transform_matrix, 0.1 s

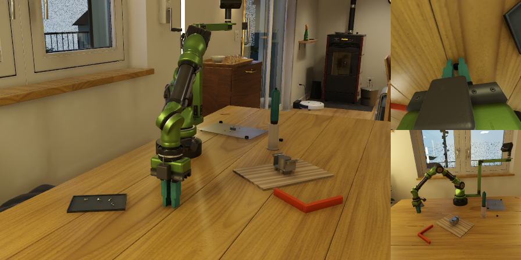R 203 -414 774, 0 0 -100, -100 0 0, 16. Camera 716 -1305 1244, -43 87 -26, 90 45 1
matrix: -0.004 -1.000 -0.001 0.203 -1.000 0.004 0.004 -0.414 -0.004 0.001 -1.000 0.774; gripper: 0.016

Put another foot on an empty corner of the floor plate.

matrix: -0.003 -1.000 0.000 0.209 -1.000 0.003 0.003 -0.409 -0.003 0.000 -1.000 0.793; gripper: 0.000
